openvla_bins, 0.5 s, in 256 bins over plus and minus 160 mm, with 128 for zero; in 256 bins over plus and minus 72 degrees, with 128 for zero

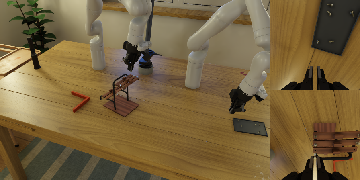R -21 -122 1200, -14 74 66, -64 44 -63, 6. L 475 91 1142, -14 67 73, -3 73 -68, 8. Camera 814, -1 -82 -57

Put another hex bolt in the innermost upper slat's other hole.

125 135 134 129 127 127 0 143 138 121 126 87 80 27
